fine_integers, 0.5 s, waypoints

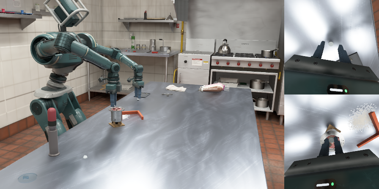R 458 -183 122, 0 0 -100, -5 100 0, 17. L 406 376 34, 0 -1 -100, -71 70 0, 44. Base. Camera 1100 -1589 553, -31 92 -24, 95 32 1
45832,-18347,12209,-717,31395,-19,1685,40639,37560,3448,12054,-28964,99,4385,0,0,0

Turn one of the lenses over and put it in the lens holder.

46085,-18481,11552,-717,31401,-10,1238,40637,37561,3482,12056,-28985,122,4385,0,0,0
